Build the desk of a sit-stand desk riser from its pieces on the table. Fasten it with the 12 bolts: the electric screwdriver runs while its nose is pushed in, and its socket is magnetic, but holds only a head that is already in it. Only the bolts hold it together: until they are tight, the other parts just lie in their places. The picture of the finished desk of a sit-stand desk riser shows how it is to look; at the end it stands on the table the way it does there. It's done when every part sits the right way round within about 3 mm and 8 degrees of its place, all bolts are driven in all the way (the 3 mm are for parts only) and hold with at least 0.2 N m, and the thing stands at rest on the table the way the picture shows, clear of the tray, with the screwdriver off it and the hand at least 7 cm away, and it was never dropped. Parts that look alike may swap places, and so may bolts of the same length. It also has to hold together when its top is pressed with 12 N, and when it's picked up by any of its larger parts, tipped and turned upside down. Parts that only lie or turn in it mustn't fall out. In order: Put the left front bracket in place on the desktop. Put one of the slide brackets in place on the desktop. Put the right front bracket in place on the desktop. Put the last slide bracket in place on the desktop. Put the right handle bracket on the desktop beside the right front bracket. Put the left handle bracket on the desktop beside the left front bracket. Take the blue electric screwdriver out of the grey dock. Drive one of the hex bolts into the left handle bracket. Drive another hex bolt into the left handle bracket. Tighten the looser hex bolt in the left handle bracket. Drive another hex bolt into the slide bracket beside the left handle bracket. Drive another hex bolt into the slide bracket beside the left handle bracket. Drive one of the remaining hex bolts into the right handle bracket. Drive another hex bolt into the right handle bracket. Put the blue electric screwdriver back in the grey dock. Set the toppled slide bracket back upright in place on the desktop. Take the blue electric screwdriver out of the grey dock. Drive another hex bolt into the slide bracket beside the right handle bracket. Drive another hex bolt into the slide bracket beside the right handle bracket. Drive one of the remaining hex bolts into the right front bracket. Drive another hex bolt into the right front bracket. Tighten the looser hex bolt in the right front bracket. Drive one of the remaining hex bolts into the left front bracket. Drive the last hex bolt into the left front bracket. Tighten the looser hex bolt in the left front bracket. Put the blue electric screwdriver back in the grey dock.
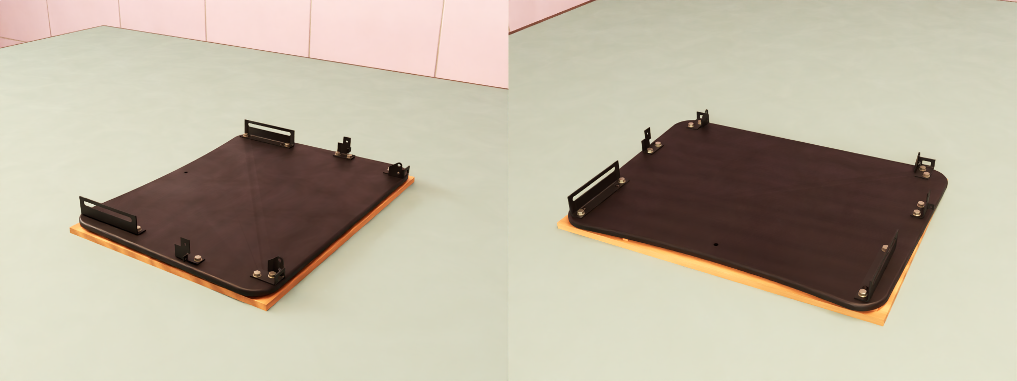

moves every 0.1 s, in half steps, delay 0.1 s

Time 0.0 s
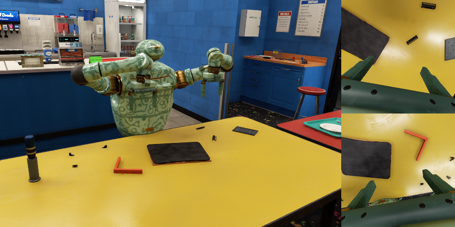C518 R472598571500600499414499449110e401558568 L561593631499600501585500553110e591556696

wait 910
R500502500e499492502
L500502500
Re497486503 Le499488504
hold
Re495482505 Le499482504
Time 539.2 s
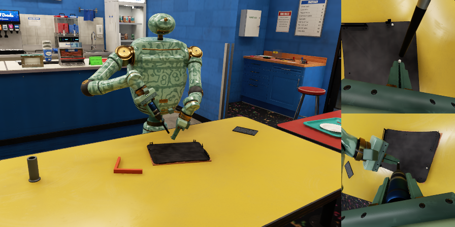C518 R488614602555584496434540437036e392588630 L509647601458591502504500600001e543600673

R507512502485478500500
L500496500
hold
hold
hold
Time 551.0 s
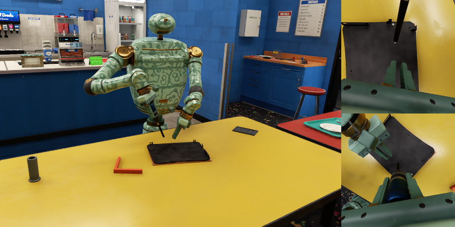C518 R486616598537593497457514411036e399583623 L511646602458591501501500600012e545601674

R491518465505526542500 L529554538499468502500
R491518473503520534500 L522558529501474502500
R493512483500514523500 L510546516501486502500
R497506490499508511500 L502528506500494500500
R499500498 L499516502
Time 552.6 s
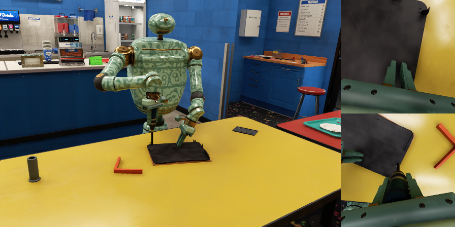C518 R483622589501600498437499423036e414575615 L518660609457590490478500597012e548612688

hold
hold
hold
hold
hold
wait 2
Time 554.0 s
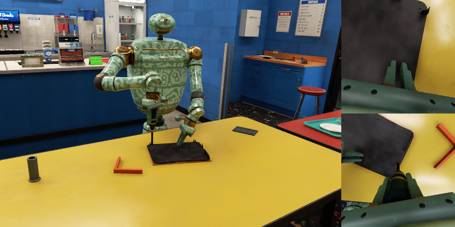C518 R483622589501600498437499423036e414575615 L518660609457590490478500597012e548612688

hold
hold
hold
hold
hold
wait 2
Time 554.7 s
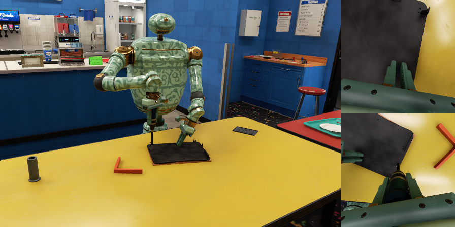C518 R483622589501600498437499423036e414575615 L518660609457590490478500597012e548612688

hold
hold
hold
hold
hold
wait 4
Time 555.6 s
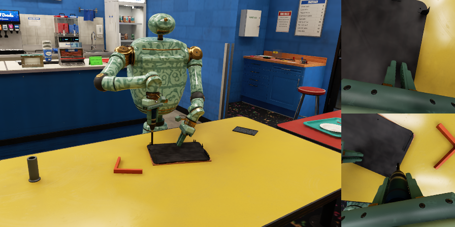C518 R483622589501600498437499423036e414575615 L518660609457590490478500597012e548612688

hold
hold
hold
R499498502
R499502504
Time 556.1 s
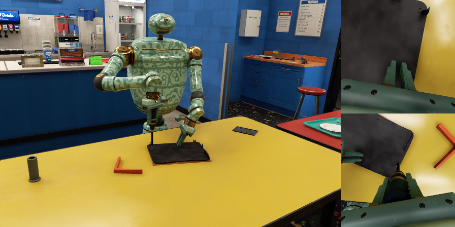C518 R483622589501600498437499423036e414575615 L518660609457590490478500597012e548612688

R499506504
R499506504
R500506506
R499508504
R499510502
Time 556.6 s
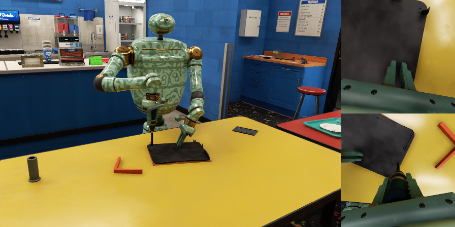C518 R483624590501600498437499423036e413576615 L518660609458590490478500597012e548612688

R499508502
R501506502
R500506500
R498506501
R498506501
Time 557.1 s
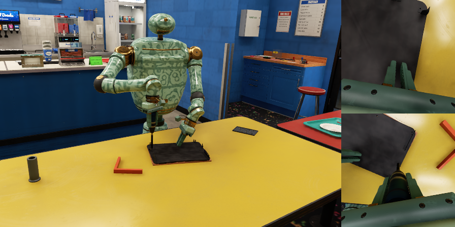C518 R483627590501600498436499423036e413578616 L518660609457590490478500597012e548612688

R498504501
hold
R500500500
R500500500
R499500502
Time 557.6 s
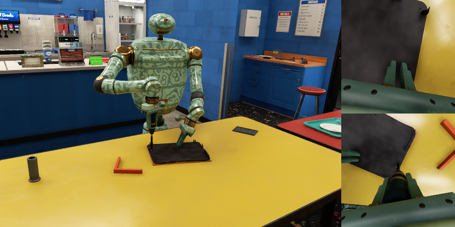C518 R483628590501600498437499423036e413579616 L518660609458590490478500597012e548612688

R501498502 L500500500
hold
R500496500
hold
hold
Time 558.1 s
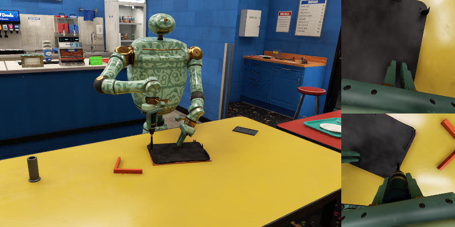C518 R483629590501600498437499423036e413579616 L518660609457590490478500597012e548612688

hold
hold
hold
hold
hold
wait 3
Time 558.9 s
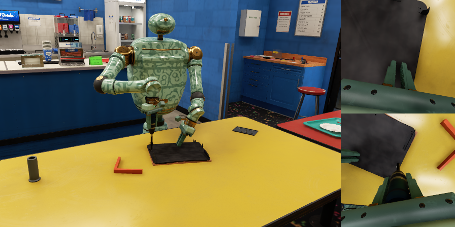C518 R483628590501600498437499423036e413579616 L518660609458590491478500597012e548612687

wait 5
R499498502
hold
R498498501
R496498499
hold
hold
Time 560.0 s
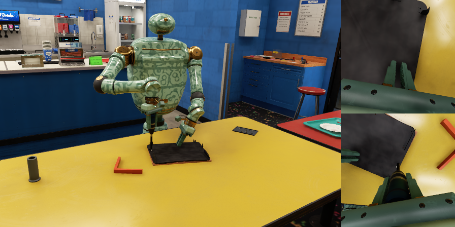C518 R482628590501600498437499423036e413579617 L518660609457590490478500597012e548612687

hold
hold
hold
hold
hold
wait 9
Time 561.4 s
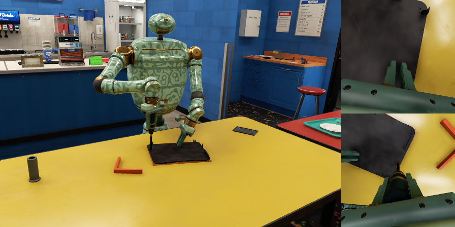C518 R482628590501600498437499423036e412579617 L518660609458590490478500597012e548612687

hold
hold
hold
hold
R501502502
hold
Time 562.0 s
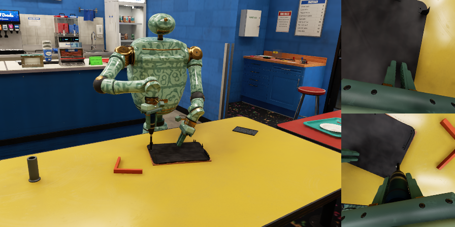C518 R482628590501600498437499423036e412579616 L518660609458590490478500597012e548612687

R500498500
R500498500
hold
hold
hold
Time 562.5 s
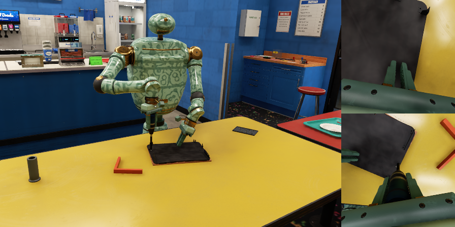C518 R482628590501600498437499423036e413579616 L518660609458590490478500597012e548612687

hold
hold
hold
hold
hold
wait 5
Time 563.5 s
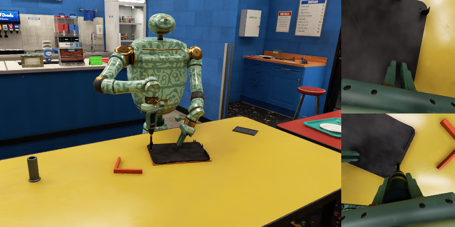C518 R482628590501600498437499423036e413579616 L518660609458590490478500597012e548612687

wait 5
R501498502
R501496502
hold
R500494500
hold
R502498501
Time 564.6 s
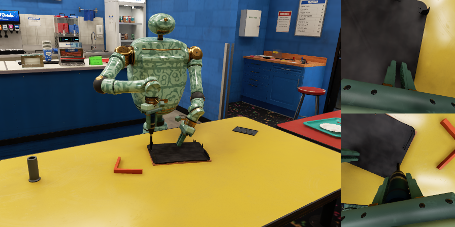C518 R482628590501600498437499423036e413579616 L518660609458590491478500597012e548612687

R502500501
R500500500
R500502500
hold
R501502502
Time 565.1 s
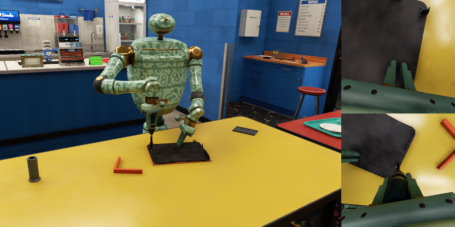C518 R482629590501600498436499423036e413579616 L518660609458590490478500597012e548612687

R501502502
R500502500
R500498500
hold
hold
hold
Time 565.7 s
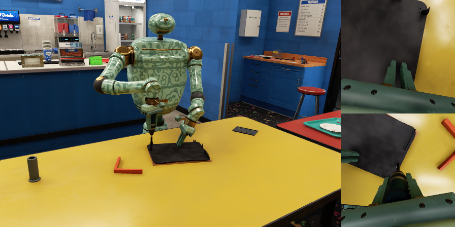C518 R482629590501600498437499423036e413579617 L518660609458590490478500597012e548612687

hold
hold
hold
hold
hold
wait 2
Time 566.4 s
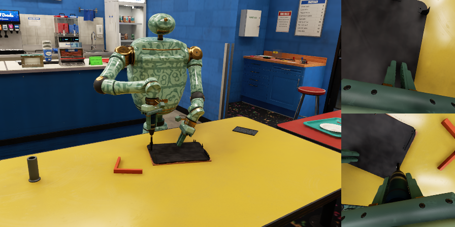C518 R482629590501600498437499423036e413579617 L518660609458590490478500597012e548612687

hold
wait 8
L501504502
R498498501
hold
R498500499
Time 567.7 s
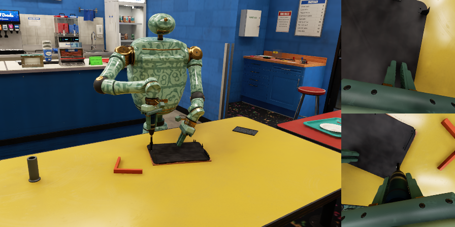C518 R482629590501600498437499423036e413579617 L518660609457590490478500597012e548612688

R498500499
R498502501
R500504500
R500506500
R500508500
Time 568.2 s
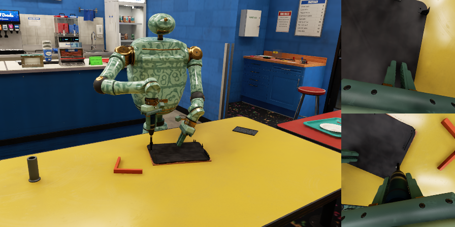C518 R482630590501600498437499423036e413580617 L518660609457590490478500597012e548612688

R500508500
R500508500
hold
R501508502
hold
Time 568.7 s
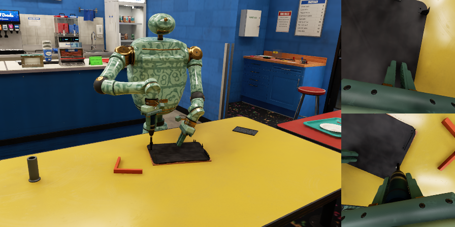C518 R482630590501600498437499423036e413580617 L518660609457590490478500597012e548612688

hold
R500508500
hold
hold
R498508501
